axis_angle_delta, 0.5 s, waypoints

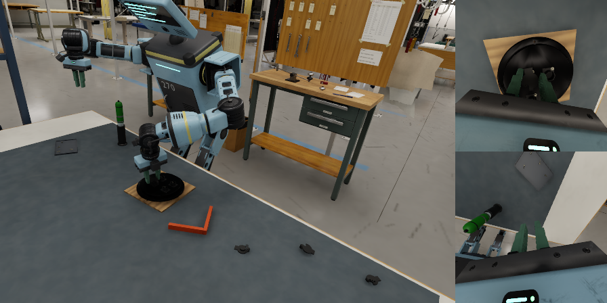R 448 -292 1047, 0 1 -100, 49 -87 -1, 16. L 503 294 817, -15 -13 -98, -96 25 11, 32. Base. Camera 1108 1060 1466, -73 -50 -47, -61 79 10

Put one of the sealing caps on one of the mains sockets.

right position: 0.0 0.0 0.0
left position: 0.1 0.1 -0.6; rotation: -0.99 -0.10 0.01 5.3; gripper: 2.3
base: 0.0 0.0 0.0
